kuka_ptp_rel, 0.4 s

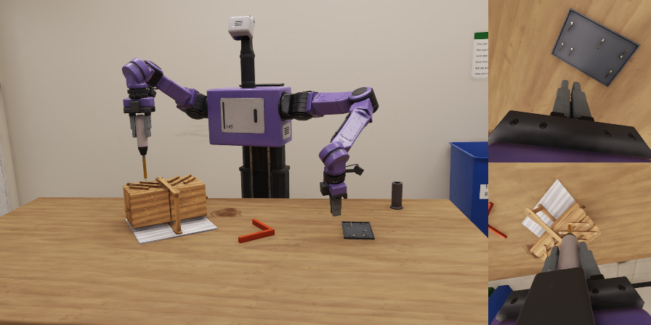R joints 127 21 54 65 -16 -108 51, 600 -172 1104, 0 0 -100, 26 -97 0, 35. L joints 114 69 41 88 -45 -96 -19, 434 463 833, -29 -3 -96, 82 51 -26, 8. Torso joints 730. Base. Camera 1859 765 1324, -89 -39 -21, -40 92 -4

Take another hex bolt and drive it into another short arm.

R: PTP_REL {A1 -0.16, A2 -0.05, A3 -0.01, A4 -0.25, A5 0.02, A6 -0.04, A7 -0.14}
R: GRIP(1.3)
L: PTP_REL {A1 2.03, A2 12.85, A3 0.76, A4 2.56, A5 -12.28, A6 9.48, A7 -21.96}
L: GRIP(8.9)
